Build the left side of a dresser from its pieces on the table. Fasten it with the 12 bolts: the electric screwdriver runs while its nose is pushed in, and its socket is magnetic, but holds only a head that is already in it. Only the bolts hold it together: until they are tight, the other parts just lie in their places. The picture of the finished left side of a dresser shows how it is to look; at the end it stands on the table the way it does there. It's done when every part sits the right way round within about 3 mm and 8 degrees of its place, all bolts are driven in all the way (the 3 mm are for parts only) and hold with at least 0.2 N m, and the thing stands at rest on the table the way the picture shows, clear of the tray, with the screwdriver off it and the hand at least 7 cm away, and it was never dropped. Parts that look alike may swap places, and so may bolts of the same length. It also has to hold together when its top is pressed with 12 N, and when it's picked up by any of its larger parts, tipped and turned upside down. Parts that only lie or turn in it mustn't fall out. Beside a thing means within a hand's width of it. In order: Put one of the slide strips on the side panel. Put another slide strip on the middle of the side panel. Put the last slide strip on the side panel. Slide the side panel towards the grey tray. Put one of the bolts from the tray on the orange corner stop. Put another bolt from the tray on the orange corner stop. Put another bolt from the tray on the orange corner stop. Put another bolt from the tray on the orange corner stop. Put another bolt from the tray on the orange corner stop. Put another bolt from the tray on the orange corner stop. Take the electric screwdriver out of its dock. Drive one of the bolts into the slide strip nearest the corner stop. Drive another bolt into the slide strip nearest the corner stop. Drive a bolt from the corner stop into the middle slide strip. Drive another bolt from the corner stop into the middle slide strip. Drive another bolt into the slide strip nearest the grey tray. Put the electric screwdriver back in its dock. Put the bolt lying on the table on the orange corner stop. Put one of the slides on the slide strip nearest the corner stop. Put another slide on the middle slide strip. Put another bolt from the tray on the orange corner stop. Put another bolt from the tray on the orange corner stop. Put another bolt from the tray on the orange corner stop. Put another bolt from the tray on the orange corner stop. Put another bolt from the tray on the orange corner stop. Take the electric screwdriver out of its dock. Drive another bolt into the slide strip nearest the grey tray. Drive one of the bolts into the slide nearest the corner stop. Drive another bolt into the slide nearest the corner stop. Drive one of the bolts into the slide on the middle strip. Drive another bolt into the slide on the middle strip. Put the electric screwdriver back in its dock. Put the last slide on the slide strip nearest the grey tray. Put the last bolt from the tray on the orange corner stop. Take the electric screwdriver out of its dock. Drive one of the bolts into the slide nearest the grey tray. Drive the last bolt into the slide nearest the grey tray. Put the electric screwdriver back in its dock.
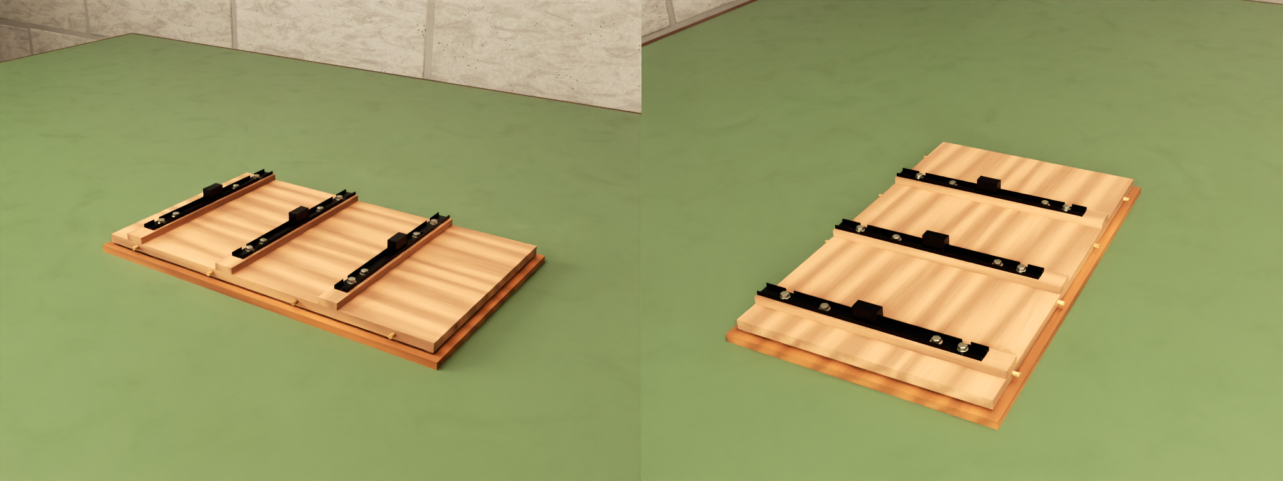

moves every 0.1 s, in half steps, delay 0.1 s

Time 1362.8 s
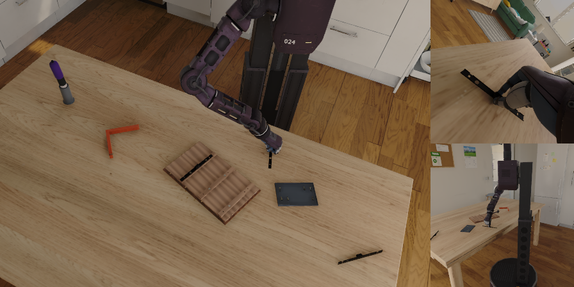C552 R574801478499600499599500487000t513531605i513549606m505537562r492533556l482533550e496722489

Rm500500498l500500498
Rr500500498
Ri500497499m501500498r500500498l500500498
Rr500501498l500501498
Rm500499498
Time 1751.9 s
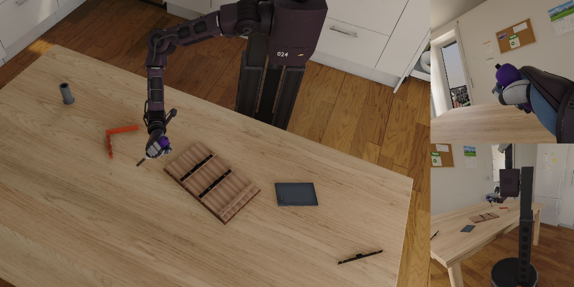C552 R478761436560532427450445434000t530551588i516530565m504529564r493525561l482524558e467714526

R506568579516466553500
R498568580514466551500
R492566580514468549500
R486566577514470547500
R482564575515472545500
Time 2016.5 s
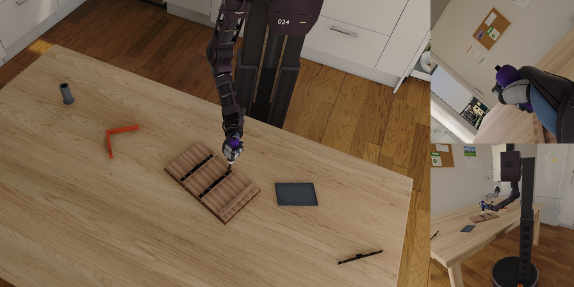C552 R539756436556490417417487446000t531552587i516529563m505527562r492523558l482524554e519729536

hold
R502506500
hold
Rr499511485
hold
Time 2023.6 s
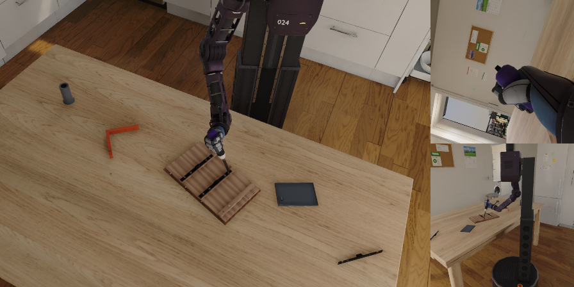C552 R521752445544455423417511446000t531552587i516529563m504527562r493524558l482524554e512728537

hold
R504498500
hold
hold
hold
hold
Rm501512485
hold
Rr498511485l502510485
hold
hold
hold
Rm500512485r499511485
hold
hold
hold
Rm499512485
hold
hold
Rl501509485
hold
hold
Rr499511485
hold
hold
Rm500512486
hold
hold
hold
Rm501512485
hold
hold
hold
hold
hold
Rr500511485
hold
Rm500512485
hold
Rr499511485
Rm499512486
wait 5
Rr498511485
hold
hold
Rm500512485
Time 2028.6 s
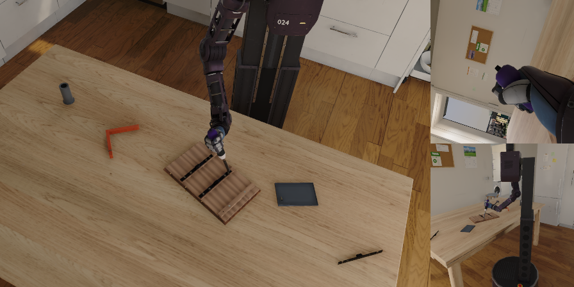C552 R521752445544454423417511446000t531552587i516529563m505527562r493523558l482524554e513728537

hold
hold
Rr499511485
hold
Rm501512485
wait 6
Rm500512485
hold
hold
hold
hold
Rm499512486r500511485
hold
hold
hold
Rr499511485
hold
hold
Rm500512485
hold
hold
hold
Rl502510485
hold
Rr498511485
hold
Rm501512485
hold
hold
hold
hold
Rr499511485
Rl501509485
Rm500512485
hold
hold
hold
hold
Rm499512486
hold
B498496500
B494488500
B489476500
B484465499
B480456499
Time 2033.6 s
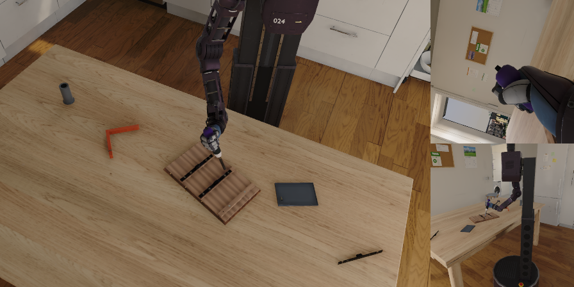C552 R516752447544455423417511446000t531552587i516529563m504527562r493523558l482524554e508728539

Rm500512485 B476448499
Rr500511485 B474443499
B472440499
B472441499
B474443499
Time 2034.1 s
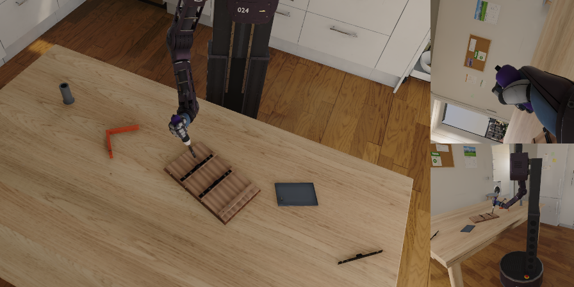C552 R486752461544454423417511446000t531552587i516529563m504527562r493524558l482524554e481728551

Rr499511485 B476448500
B479454500
Rm501512485 B483464500
B489475499
B494487499
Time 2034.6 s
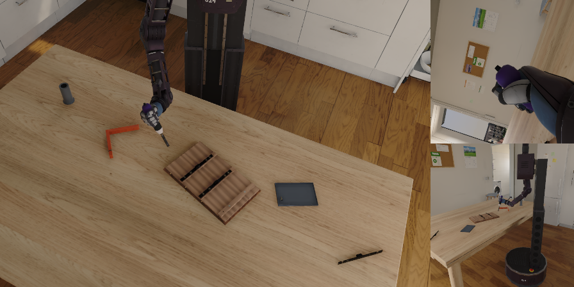C552 R462752472544454423416511446000t531552587i516529563m505527562r493524558l482524554e455728563

hold
hold
hold
Rr498511485
Rm500512485
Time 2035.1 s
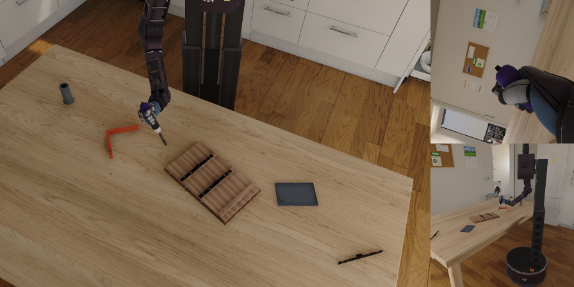C552 R461752472544454423416511446000t531552587i516529563m505527562r493524558l482524554e452728564

hold
hold
hold
Rm499512485
Rr499511485
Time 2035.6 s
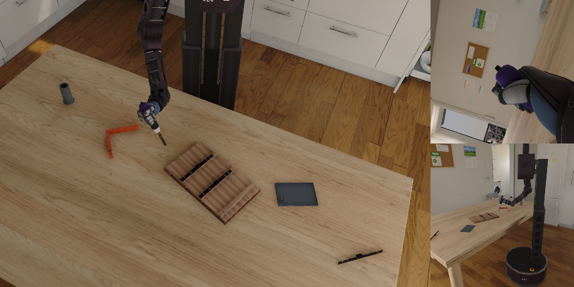C552 R460752473544454423416511446000t531552587i516529563m504527562r492523558l482524554e452728564

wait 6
R502490498m500512486
R500478498502498502500
R498472494503490512500
R499474486504476526500
R500482478505464538500m501512485
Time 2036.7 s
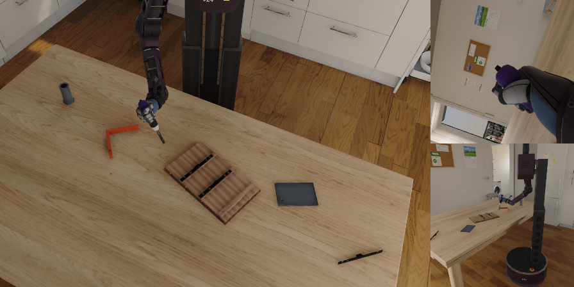C552 R460749472547456423417509444000t531552587i516529563m504527562r493523558l482524554e450727566

R500490474507454547500
R502498478506450553500r500511485
R501506484508448555500
R498514494508448555500
R494520500508446557500
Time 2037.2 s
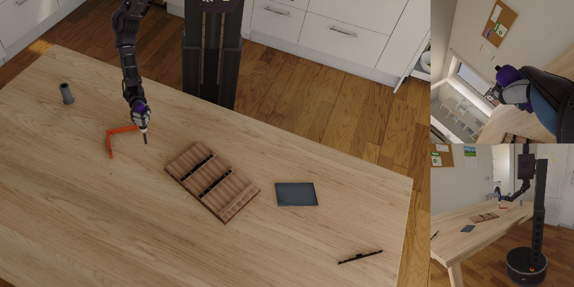C552 R461749468585488449448484416000t531552587i516529563m505527562r493524558l482524554e430718558

R489528507508448557500
R487534513508448555500m500512486r499511485
R483540519508450553500
R480540523506454549500
R476536524505460544500m499512485
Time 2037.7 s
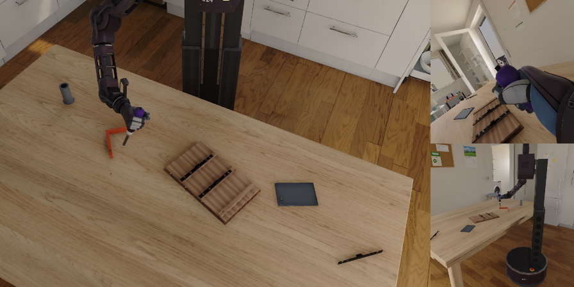C552 R459758472595530489496477403000t531552587i516529563m505527562r493524558l482524554e416706544

R474534524505464540500
R477532518504472532500r498511485
R483534513502480522500
R491532507501488512500
R498526502502496506500
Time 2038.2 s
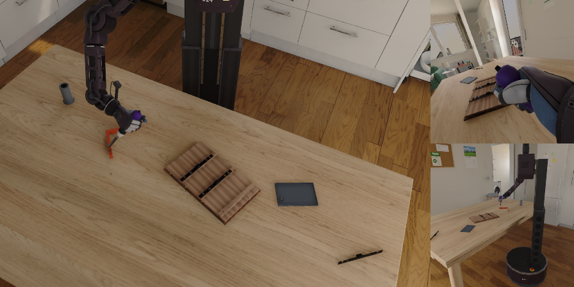C552 R453768477584553512524482405000t531552587i516529563m504527562r493523558l482524554e414702537

R502516500
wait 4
Rm500512486
Rr499511485
hold
R502498500498500504500
hold
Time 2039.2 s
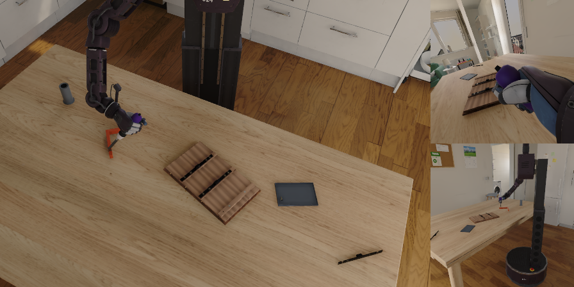C552 R453771477584553513525483405000t531552587i516529563m505527562r493523558l482524554e416704535

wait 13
Rt498510494
hold
hold
hold
hold
hold
hold
hold
Rl502510484
hold
hold
hold
R500500500
R500502500
R500504500
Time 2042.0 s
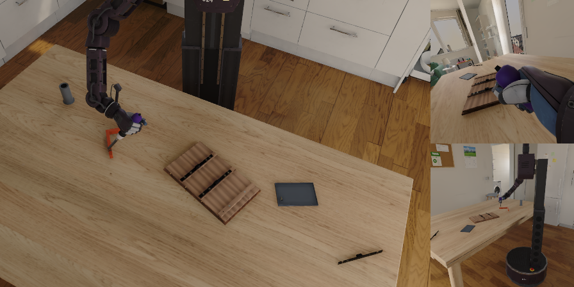C552 R453771477583554512525483405000t531552587i516529563m505527562r493523558l482524554e416704535

R502506500
Rr500511485
hold
R502498500l501510485
Rm501512485
Rr499511485
hold
hold
Rm500512486
Rr498511485
hold
Rm499512486
Rl501509485
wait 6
R502500500
R504500502
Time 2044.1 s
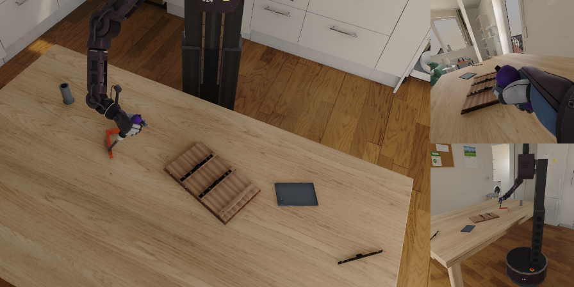C552 R453772477583554512525483405000t531552587i516529563m504527562r493523558l482524554e417705534

R504500502
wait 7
Rr499511485
hold
hold
hold
hold
Rm500512485
hold
hold
hold
hold
R504498500l502510485
R506500500
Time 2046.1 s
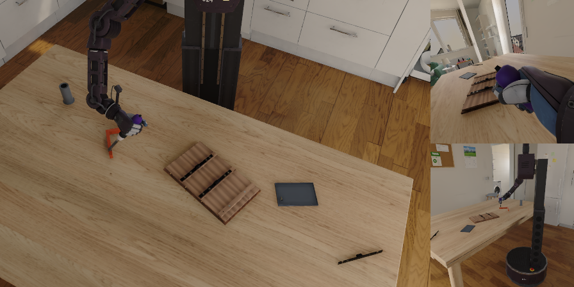C552 R453773477583554512525483405000t531552587i516529563m505527562r493523558l482524554e418705534

R506500502
hold
hold
R502498500500500500500
hold
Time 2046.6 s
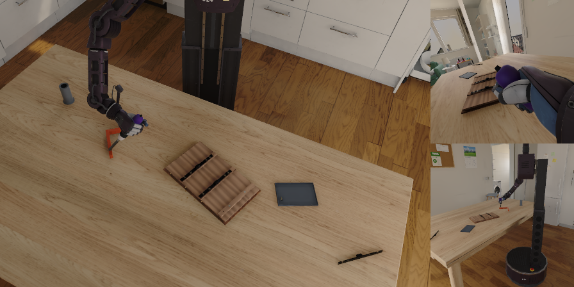C552 R454773477583555512526483405000t531552587i516529563m505527562r493523558l482524554e418705534

hold
hold
hold
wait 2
Rm500512486
hold
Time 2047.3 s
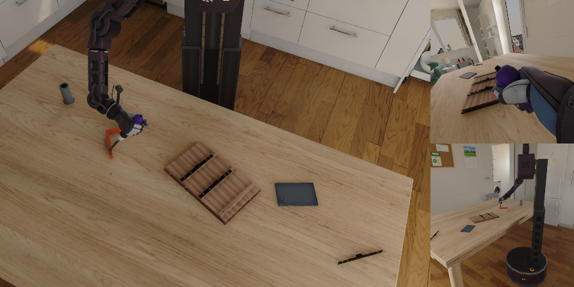C552 R454773477583555512526483405000t531552587i516529563m505527562r493523558l482524554e418705534

Rl501509485
hold
hold
hold
hold
hold
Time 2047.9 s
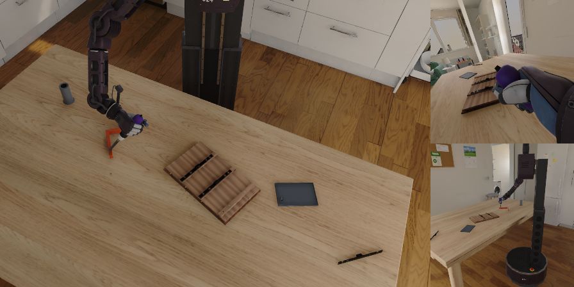C552 R454773477583555512526483405000t531552587i516529563m505527562r493523558l482524554e418705534

hold
hold
hold
hold
hold
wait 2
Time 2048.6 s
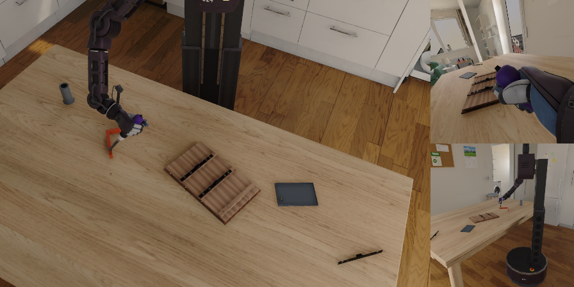C552 R454773477583555512526483405000t531552587i516529563m505527562r493523558l482524554e418705534

hold
hold
hold
Ri501509479
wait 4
Rl501510486
hold
hold
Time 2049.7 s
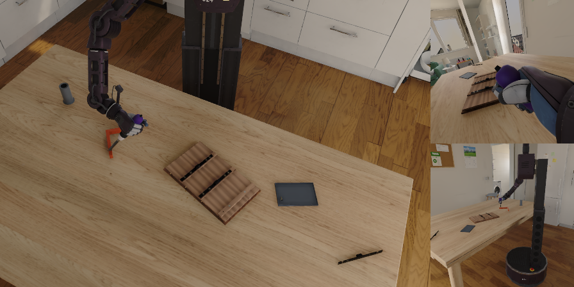C552 R454773477583555512526483405000t531552587i516529563m505527562r493523558l482524554e418705534

hold
hold
hold
hold
hold
hold
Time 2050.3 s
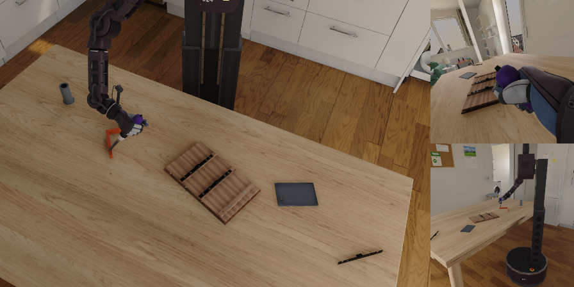C552 R454773477583555512526483405000t531552587i516529563m505527562r493523558l482525554e418705534

hold
hold
hold
hold
hold
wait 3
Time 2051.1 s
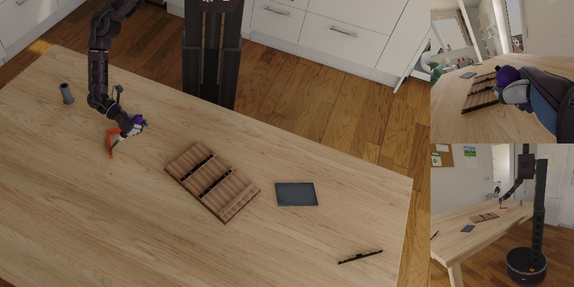C552 R454773477583555512526483405000t531552587i516529563m505527562r493523558l482525554e418705534

hold
Rl501509485
hold
hold
hold
hold
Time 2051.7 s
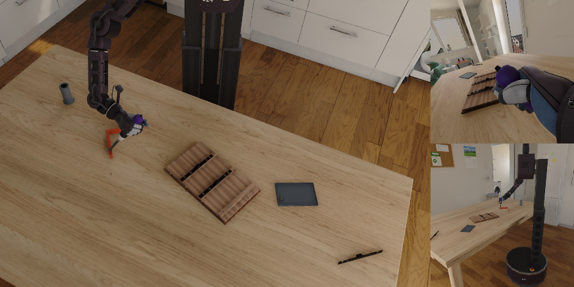C552 R454773477583555512526483405000t531552587i516529563m505527562r493523558l482524554e418705534

hold
hold
hold
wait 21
R504500502
hold
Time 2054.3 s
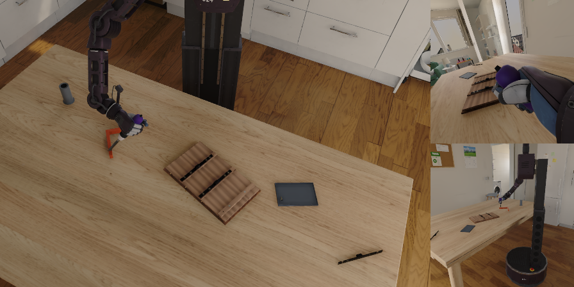C552 R454773477583555512526483405000t531552587i516529563m505527562r493523558l482524554e418705534

hold
Rl502510485
hold
hold
hold
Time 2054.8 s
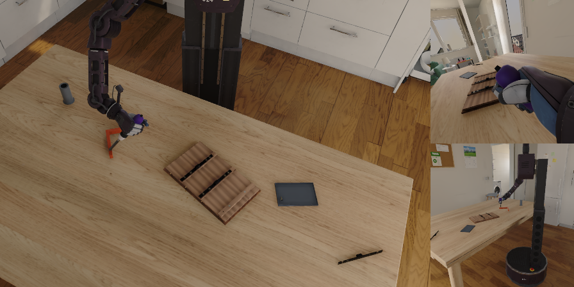C552 R454773477583555512526483405000t531552587i516529563m505527562r493523558l482525554e418705535

R502498500
hold
hold
hold
Rl501509485
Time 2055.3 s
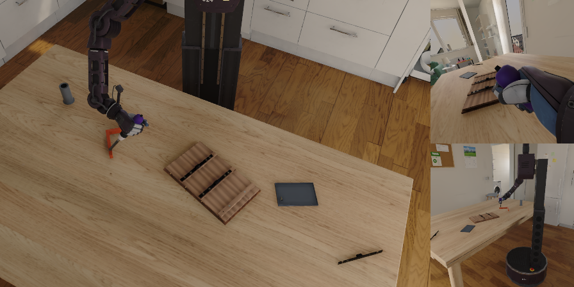C552 R454773477583555512526483405000t531552587i516529563m505527562r493523558l482525554e418705535

hold
hold
hold
hold
hold
hold
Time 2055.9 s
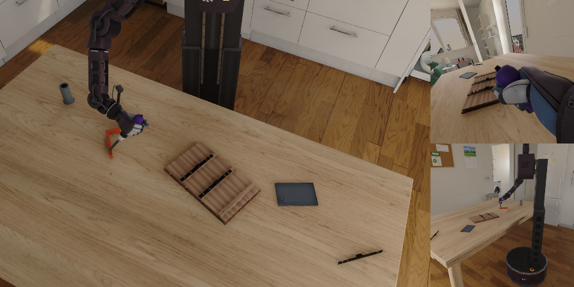C552 R454773477583555512526483405000t531552587i516529563m505527562r493523558l482524554e418705535

Rt497510494m499512485
hold
hold
hold
hold
hold
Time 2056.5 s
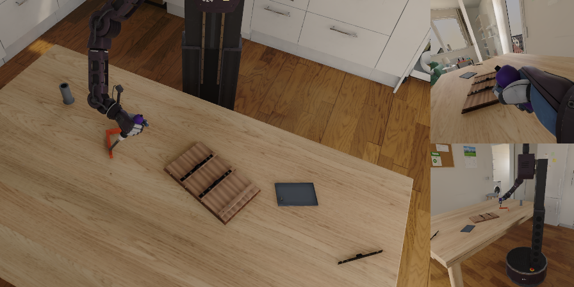C552 R454773477583555512526483405000t530552587i516529563m504527562r493523558l482524554e418705535

hold
R504500500
Rt498510494m500512486
hold
hold
hold
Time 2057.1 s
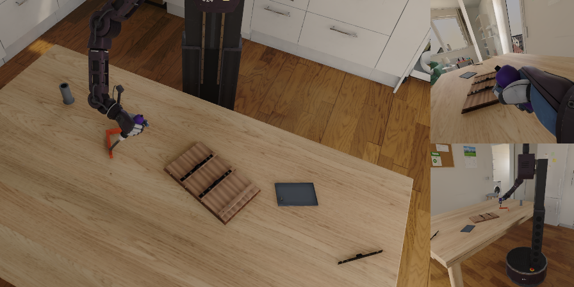C552 R454773477583555512526483405000t530552587i516529563m504527562r493523558l482524554e418705535

hold
hold
Rm500512485
hold
hold
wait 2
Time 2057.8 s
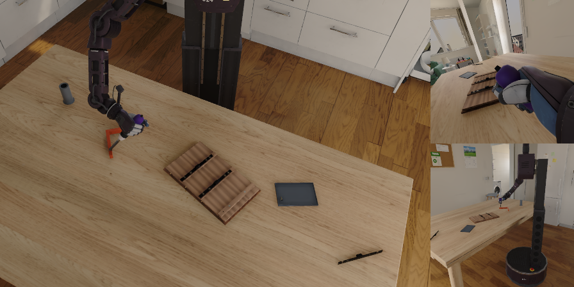C552 R454773477583555512526483405000t530552587i516529563m504527562r493523558l482524554e418705535

hold
Rm501512486
hold
hold
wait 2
Rm500512486
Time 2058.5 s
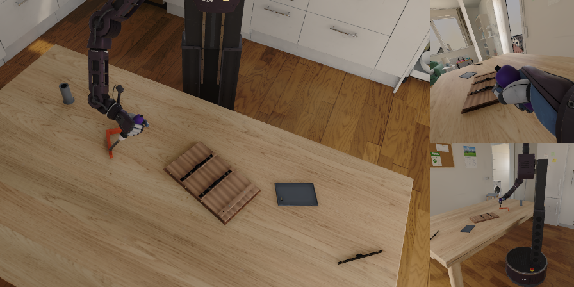C552 R454773477583555512526483405000t530552587i516529563m505527562r493523558l482524554e418705535

hold
hold
Rm499512485
hold
hold
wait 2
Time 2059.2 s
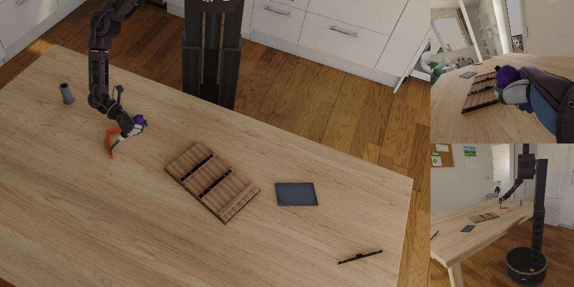C552 R454773477583555512526483405000t530552587i516529563m504527562r493523558l482524554e418705535

Rt499510494
hold
hold
hold
Rm500512486
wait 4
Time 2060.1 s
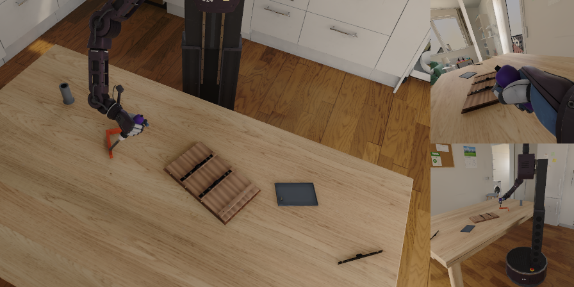C552 R454773477583555512526483405000t531552587i516529563m505527562r493523558l482524554e418705535

hold
Rt497510494i500509479r499512486
hold
hold
hold
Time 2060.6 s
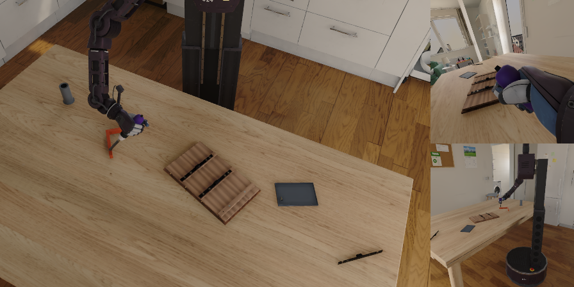C552 R454773477583555512526483405000t531552587i516529563m505527562r493524558l482524554e418705535

hold
hold
hold
Ri501509479
hold
Rr499511485
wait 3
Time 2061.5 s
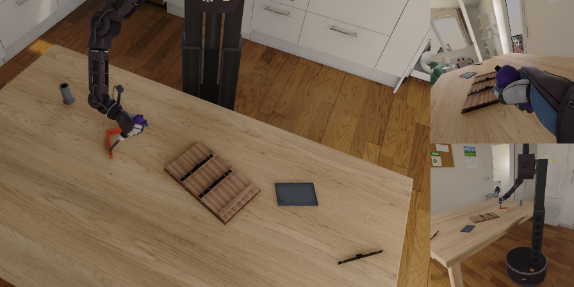C552 R454773477583555512526483405000t530552587i516529563m505527562r493524558l482524554e418705535

hold
hold
hold
hold
hold
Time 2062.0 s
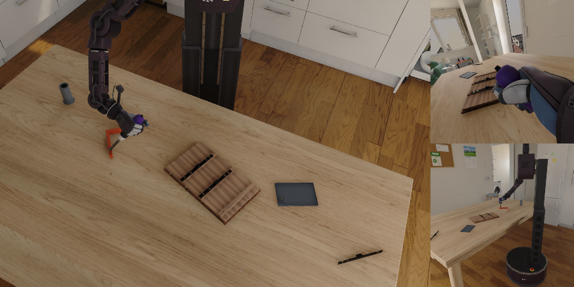C552 R454773477583555512526483405000t530552587i516529563m505527562r493524558l482524554e418705535

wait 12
Ri502509479
hold
hold
hold
Ri501509479
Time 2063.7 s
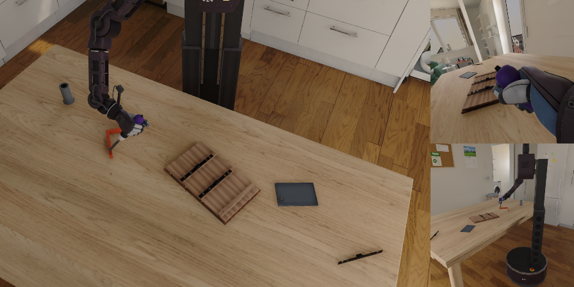C552 R454773477583555512526483405000t531552587i517529563m505527562r493524558l482524554e418705535

hold
R502496500t498510494
R502488500
R498480496498506496500
R493474485495516488500r498511485
R486474475493528481500
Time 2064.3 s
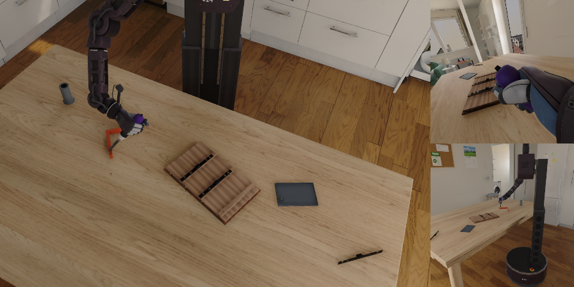C552 R454771477583554511524482405000t531552587i517529563m505527562r493524558l482524554e417704535

R480472468492534477500
R476472466490538477500i500509479
R472472468488540477500
R468474470488542475500r499511485
R466474473488542475500m501512485
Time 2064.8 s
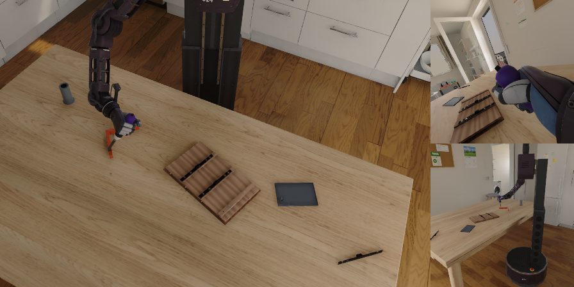C552 R449764469591538484494474404000t531552587i516529563m505527562r492524558l482524554e418707540

R464476475490542475500
R463476479490542475500
R461478481490540475500
R459478485488540475500
R457480487490540475500i501509479m500512485
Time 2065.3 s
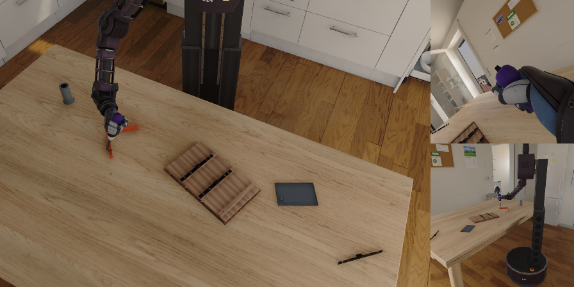C552 R439758462586515451456471415000t531552587i516529563m505527562r492523558l482524554e423712545

R461484491490538477500
R464488493492532479500
R468494496493528483500m499512486
R476500496495520488500
R486508499496512494500
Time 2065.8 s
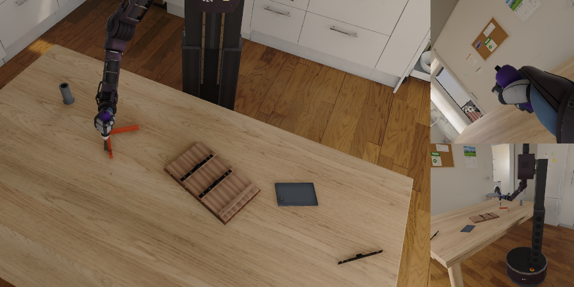C552 R429754459569495428429475434000t531552587i516529563m505527562r492523558l482524554e428717548

R494510500r500511485
hold
R502502500502500500500
hold
hold
